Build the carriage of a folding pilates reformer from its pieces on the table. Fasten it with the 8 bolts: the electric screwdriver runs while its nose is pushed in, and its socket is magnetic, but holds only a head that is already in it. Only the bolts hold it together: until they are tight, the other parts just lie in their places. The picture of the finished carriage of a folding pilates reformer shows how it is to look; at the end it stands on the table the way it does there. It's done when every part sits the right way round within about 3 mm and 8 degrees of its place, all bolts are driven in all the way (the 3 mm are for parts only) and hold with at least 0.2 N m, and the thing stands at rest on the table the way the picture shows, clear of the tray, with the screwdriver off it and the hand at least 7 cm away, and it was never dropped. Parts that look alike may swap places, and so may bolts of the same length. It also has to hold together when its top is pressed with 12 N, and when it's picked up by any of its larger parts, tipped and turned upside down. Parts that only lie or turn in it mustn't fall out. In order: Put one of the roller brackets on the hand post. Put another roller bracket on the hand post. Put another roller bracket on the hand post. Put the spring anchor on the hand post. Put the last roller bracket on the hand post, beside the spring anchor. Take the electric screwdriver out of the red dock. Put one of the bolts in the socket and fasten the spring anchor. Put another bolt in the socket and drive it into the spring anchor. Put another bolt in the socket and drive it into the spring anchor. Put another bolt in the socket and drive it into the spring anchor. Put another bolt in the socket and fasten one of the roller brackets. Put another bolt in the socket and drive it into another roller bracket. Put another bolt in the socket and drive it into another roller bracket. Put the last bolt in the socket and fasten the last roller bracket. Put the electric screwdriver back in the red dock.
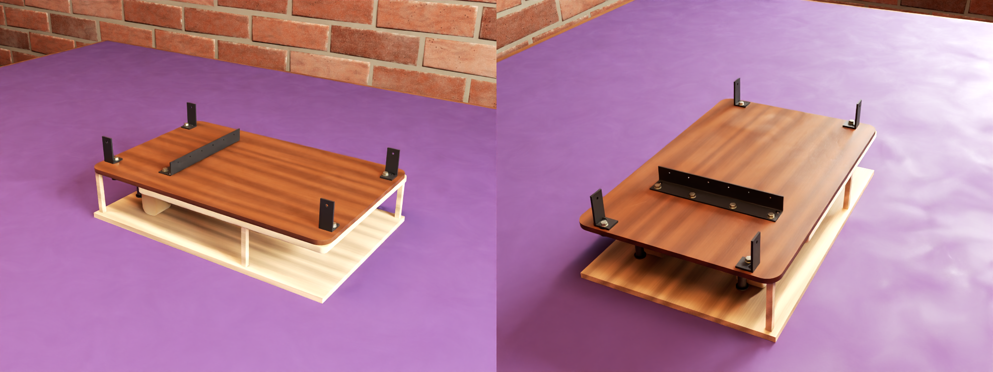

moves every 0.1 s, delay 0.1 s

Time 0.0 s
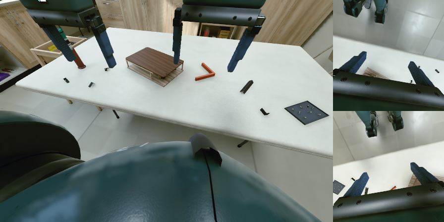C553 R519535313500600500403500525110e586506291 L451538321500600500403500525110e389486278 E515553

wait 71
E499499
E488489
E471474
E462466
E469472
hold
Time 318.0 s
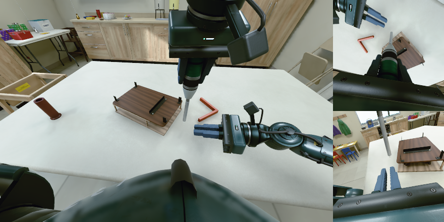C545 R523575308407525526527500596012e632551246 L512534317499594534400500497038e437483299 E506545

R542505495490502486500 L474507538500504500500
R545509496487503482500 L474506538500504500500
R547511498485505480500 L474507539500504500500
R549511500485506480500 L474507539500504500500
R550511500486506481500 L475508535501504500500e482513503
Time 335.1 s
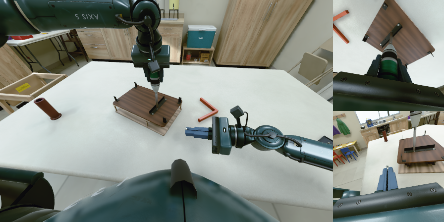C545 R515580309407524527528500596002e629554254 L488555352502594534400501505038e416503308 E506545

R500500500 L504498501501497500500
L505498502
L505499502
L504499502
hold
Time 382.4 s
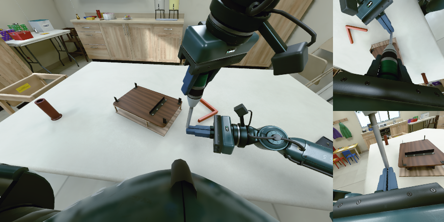C545 R516576309406521527528500596002e628561250 L515538311484594530411500454038e448482298 E506545

hold
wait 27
R500500500500500500514
R500500500500500500508
L500499500
hold
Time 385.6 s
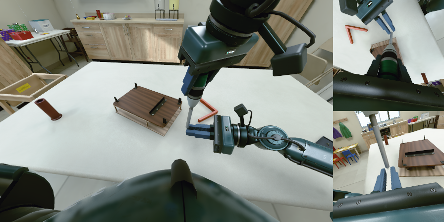C545 R516576309406521527528500596013e628561250 L515538311484594530411500454038e448482298 E506545

hold
R501501500 L500497499
R503502499 L499496500
R507503498 L499494501
R513502497 L495494504
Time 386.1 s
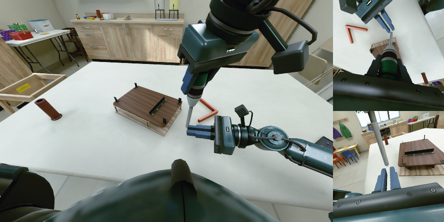C545 R517577309406521527528500596009e628561250 L514537311484594530411500454038e448482298 E506545

R520500495499500500500 L488495510e486499499
R527499497497501499500 L479497516
R533499500495501497500 L471499521500501500500
R537501506492502496500 L465502525
R539504511488503494500 L463504526
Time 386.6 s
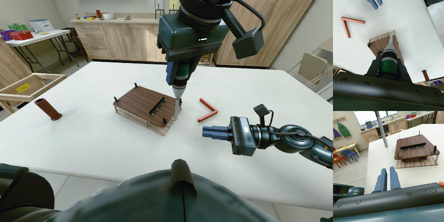C545 R531577308407525527529505595009e632554239 L504536320485594530411500455038e439483299 E506545

R541507514486504493500 L463503526500501500500e464509502
R544508516485504492500 L463502527
R547508516484505491500 L463502527
R549508516484507491500 L463502527
R549508515484507491500 L463501526500501500500
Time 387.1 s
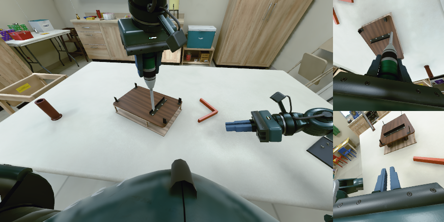C545 R555581316415546525540526588009e634546235 L483538334485594530410500456038e420490301 E506545

R549508513484508490500 L462501525e472511494
R549508512485509490500 L462502526
R549508510486509490500 L463501527501501500500
R548508508486509490500 L462502527
R549508506486510490500 L461503527
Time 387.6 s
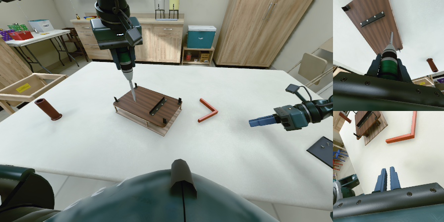C545 R583585323429567521559540570009e634545236 L462539349486594531410501457038e405497298 E506545

R550508504486511490500 L461502527500501500500e484511494
R550508502487511489500 L462502528
R550508500488511489500 L464502527
R549508498489512489500 L469505523
R550508496489512489500 L476509518
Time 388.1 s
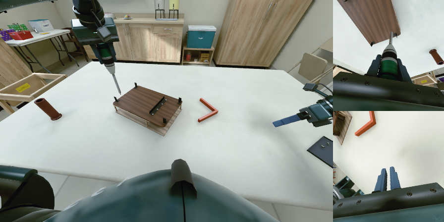C545 R611589324447583516579542545009e633546240 L441541364487594531409501458038e396504296 E506545

R551507493489513488500 L485513512500501500500
R551507491490513488500 L492516506
R552507489491513488500 L497515501
R552507487492513488500 L500513500
R550506485493513488500 L501509500
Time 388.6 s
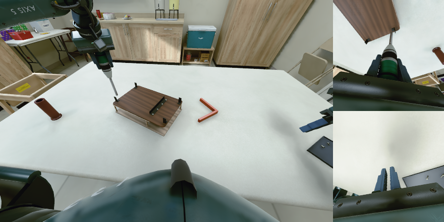C545 R639592319470595509594529515009e633546242 L435550369487594531409501459038e393508296 E506545

R549506484493514488500 L501505499e500498499
R549506485494513488500
R546507486495512488500
R541509486496511489500
R533511489497509491500 L500498500
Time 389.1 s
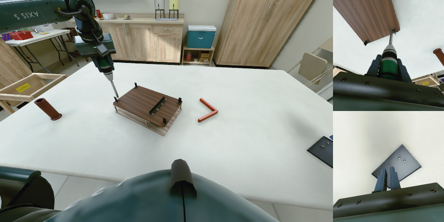C545 R666596310492600503599508488009e633546244 L435552369487594531409501459038e393509296 E506545

R522513493498506494500
R512513497499503496500
R505511499
R501507499
R500503500
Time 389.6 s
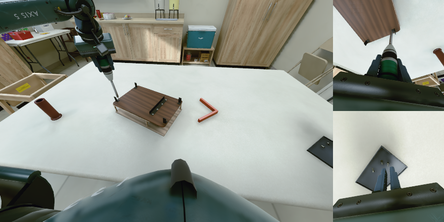C545 R674602308500600500598500480009e633547245 L435552369487594531409501459038e393509296 E506545

hold
R500500500
hold
hold
hold
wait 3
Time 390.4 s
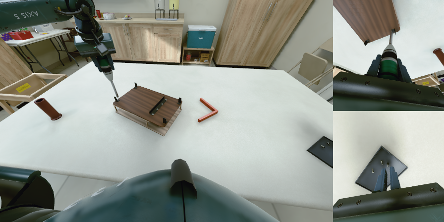C545 R674603308500600500598500480009e633547245 L435552369487594531409501459038e393509296 E506545

hold
hold
hold
hold
hold
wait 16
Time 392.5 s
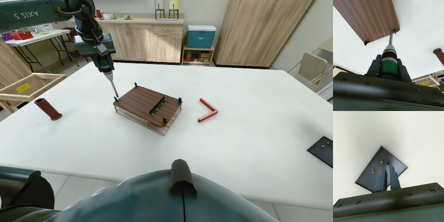C545 R674603308500600500598500480009e633547245 L435552369487594531409501459038e393509296 E506545

hold
hold
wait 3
R500501500
R500502499 L500500499
R500504499500501500500 L500501498
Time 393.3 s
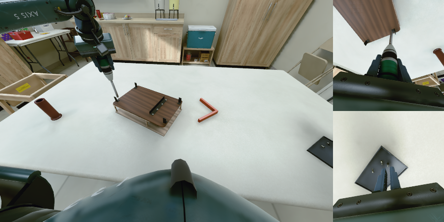C545 R674603308500600500598500480009e633547245 L435552369487594531409501459038e393509296 E506545

R500506499 L499502497
R499508499500501500500 L499502497
R499508499500501500500 L499503498
R500507499 L499503498
R500507500
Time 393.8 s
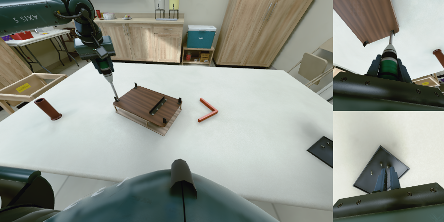C545 R674606307500600500598500479009e633548244 L434554368487594531409501459038e392509295 E506545

R499506500e500498501 L500501499
R499504500
hold
R500502500 L500501499
hold
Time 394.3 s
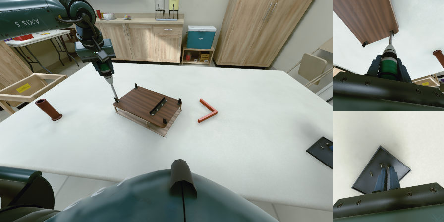C545 R674609307500600500598500479009e633548244 L434556368487594531409501459038e391510295 E506545

L501500500
L501500500
L501500500
L501500500
L501500500
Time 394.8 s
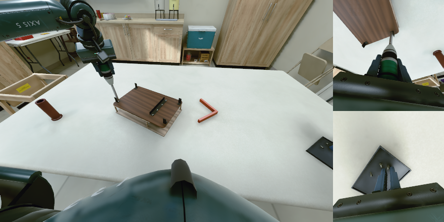C545 R674609307500600500598500479009e633548244 L434556368487594531409501459038e391511295 E506545

hold
hold
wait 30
R500502500500500500491
hold
hold
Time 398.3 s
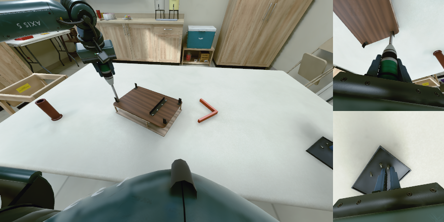C545 R674609307500600500598500479006e633548244 L434556368487594531409501459038e391511295 E506545

hold
R501500500
R501496500 L500500500
R498490500500500501500
R492483500501498503500 L500501499
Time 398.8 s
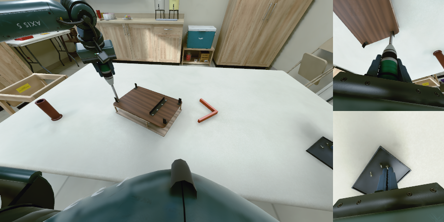C545 R674609307500600500598500479002e632548244 L434556368487594531409501459038e391511295 E506545

R483482500502496506500 L501502500
R471484500504493510500 L500502500
R461488501506490514500 L500504500
R453492501507487518500 L500505500
R449494501508486519500 L500506500
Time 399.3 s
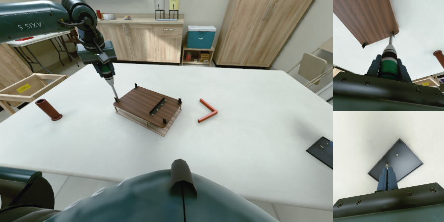C545 R661600307486599505598515489002e634544238 L434557368487594531409501459038e391511296 E506545

R448494502510487518500 L500506500
R447493503511487517500 L500507500
R446493503511487516500 L500507500
R446494502511488516500 L500508500
R446493502512488515500 L499509500
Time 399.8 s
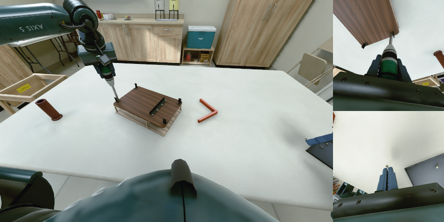C545 R633597308453587514588544519002e634539230 L434558368486594532409501459038e391511296 E506545

R446492502513489513500e499495490
R448492502513489512500 L499510500
R449492502514490512500
R450492503514491511500
R450494502514491510500
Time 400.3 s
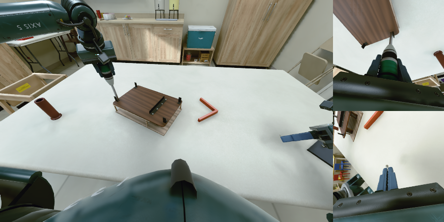C545 R604591309430568521568555548002e633534226 L434557368486594532409501459038e390511296 E506545

R448494501514491509500
R448494501514492508500
R448494501515493507500
R449494501515493507500
R450493501514493506500
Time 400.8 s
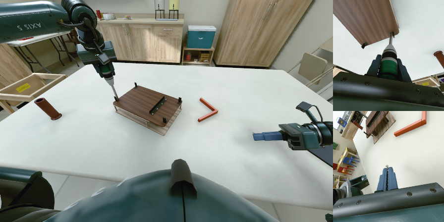C545 R575588309417550524550548572002e634535226 L434557368487594532409501459038e390511296 E506545

R451493501514494505500
R450494501515495504500
R450494501515495504500e499516518
R451494501514495503500
R451495502514496502500
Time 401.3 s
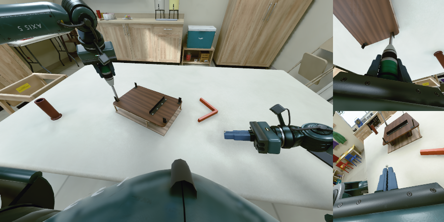C545 R548585309410534526537530588002e634544233 L434558368487594532409501459038e390511296 E506545

R451496501514496501500e495524527
R454495501514496500500
R459495502512497500500
R467496501509498500500
R478497500506498500500
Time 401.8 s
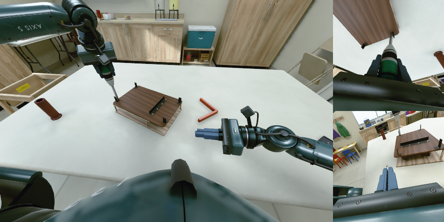C545 R522581310407526527529506595002e630555248 L434558367487594532409501459038e390511296 E506545

R487498501504499500500
hold
R499500500
L499507500499500500500
hold
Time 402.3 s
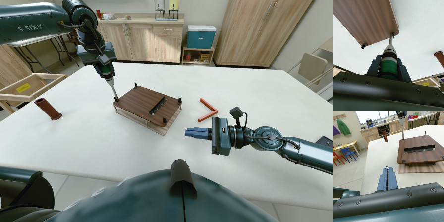C545 R515580309407524527528500596002e628558253 L434558368487594532409501459038e390511296 E506545

hold
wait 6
L499506500499499500500
L500504500499497500500
L500502500499495500500
L499498500499492500500
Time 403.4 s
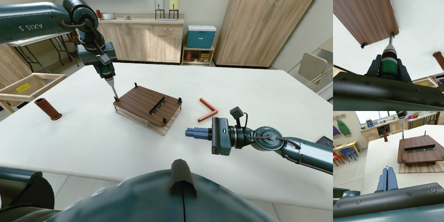C545 R515580309407524527528500596002e629557253 L434557367485594531410501456038e391511296 E506545

L499496500499493499500
L499497500500502500500
L500497500500506500500
L499496499500498500500
L499496499500492500500
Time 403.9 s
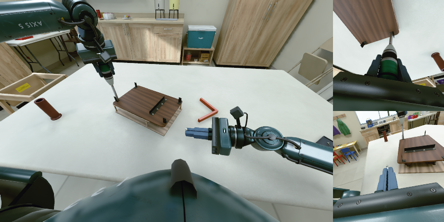C545 R515580309407524527528500596002e629557253 L434557367486594530411501454038e391511296 E506545

L500496500500499501500
L501497500500506501500
L502498501500503500500
L502498501500498500500
L504498503500497500500
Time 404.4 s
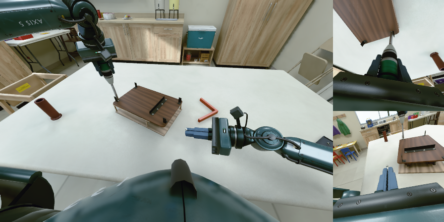C545 R515580309407524527528500596002e629557253 L434555368484594530412500453038e392510296 E506545

L505498504
L505498504
L503499503
hold
hold
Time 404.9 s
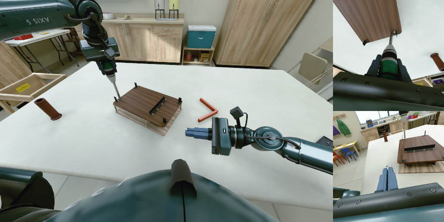C545 R515580309407524527528500596002e629557253 L436555370484594530413500451038e394510298 E506545

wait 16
R500500500
hold
hold
hold
hold
hold
hold
hold
hold
hold
hold
hold
L500497500
L500493500
L501487499
L502481498e503490498
L507478495
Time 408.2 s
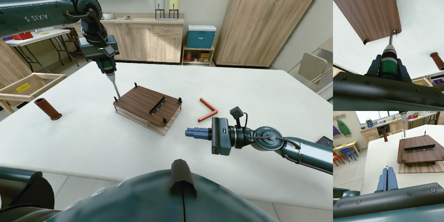C545 R515580309407524527528500596002e629557253 L436552369484594530413500451038e395509298 E506545

L514478490
L523482483
L530487477
L535491473
L538493473e515486502
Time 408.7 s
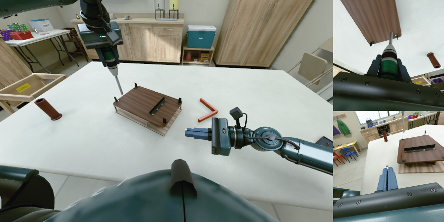C545 R515581309407524527528500596002e629558253 L446543362484594530413501451038e398503298 E506545

L539493472
L538493470500501500500
L538494469
L539494470
L539495471e526485503
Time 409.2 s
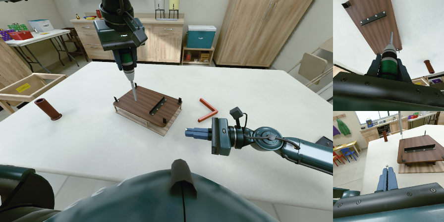C545 R515581309407524527528500596002e629558253 L467540346484594530412500452038e408496300 E506545

L539495471
L539495470
L538496470
L538496471e532487498
L538495472
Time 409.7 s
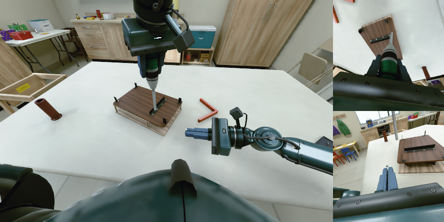C545 R515581309407524527528500596002e629558253 L489538330484594530412500452038e424489301 E506545

L538495472
L537495473
L533496476e532491494
L526500481500501500500
L518503487
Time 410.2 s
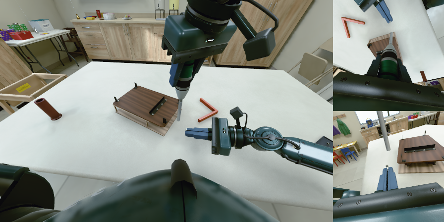C545 R515581309407524527528500596002e628558253 L509536315484594530412500452038e443483299 E506545

L509505493
L504503497
L501501499
hold
hold
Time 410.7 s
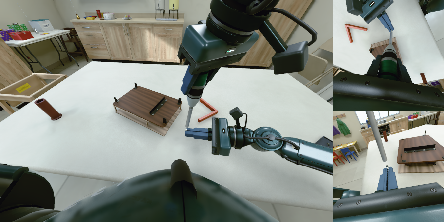C545 R515581309407524527528500596002e629558253 L514538311484594530412500453038e448483298 E506545

hold
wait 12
R500498500 L500499500500503500500
R500495499501500501500 L500499499500508500500
R500493499 L501499499500511500500
R500493500 L501499499500511500500
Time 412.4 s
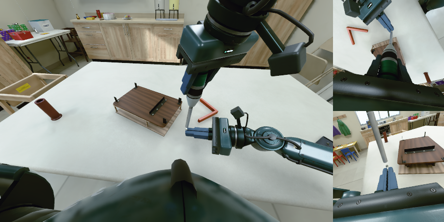C545 R515580309406523527528499596002e629558253 L514538311486594531408500460038e447483299 E506545

R500494500 L501499500500512500500
R500495500 L501499501500512500500
R500496500 L501499500500508500500
R501498500 L500499500500500500500e499498497
R501498500 L500499499500497500500
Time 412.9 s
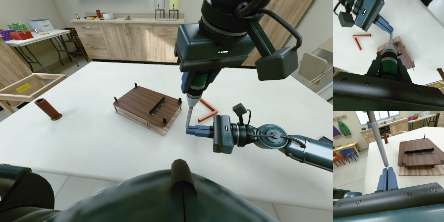C545 R516577309406523527527499596002e629556253 L515537311492594533403500477038e445485301 E506545

L500499499499499500500
R499499500 L500499499499503500500
L500500499499506500500
R498500500 L501500499500506500500
R498499501 L501499500499504500500
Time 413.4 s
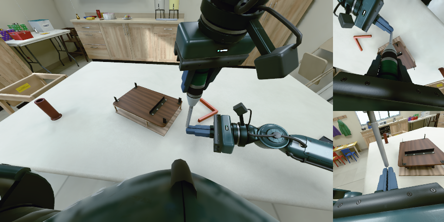C545 R516576309406523527527499596002e629556253 L515537311494594534402500480038e444484300 E506545

R499499501 L501499500499501500500
R501500502 L500500499499497499500
R502500501 L500499499499494499500
R502500500 L500499499499493499500
R502501499
